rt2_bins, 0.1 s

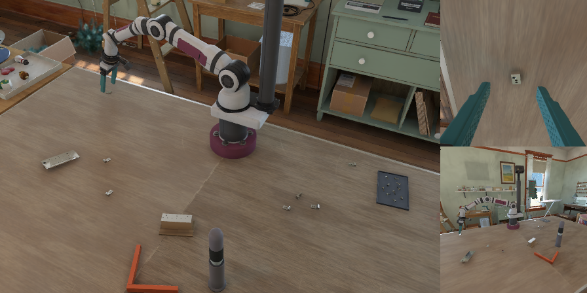R -62 -619 800, 0 -31 -95, 100 2 -1, 60. Camera 989 458 1718, -66 -34 -67, -45 89 -1

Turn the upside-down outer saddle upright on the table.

0 128 129 128 132 128 139 162
